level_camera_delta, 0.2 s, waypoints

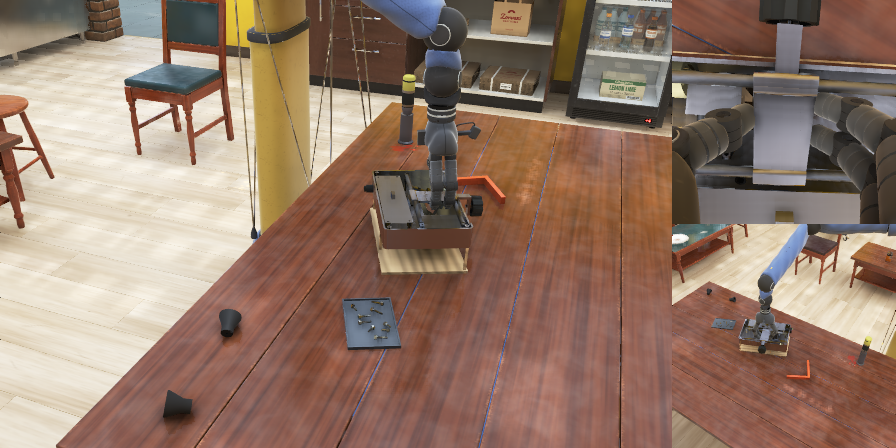R 233 645 1305, 5 100 -1, 4 -1 -100, 43, tips 0 -34 177, 15 32 178, -15 32 178. Base. Camera 757, 0 48 87, 100 -1 0

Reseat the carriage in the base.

R500500500500500500504t500497500i500503500m500503500 B500501500
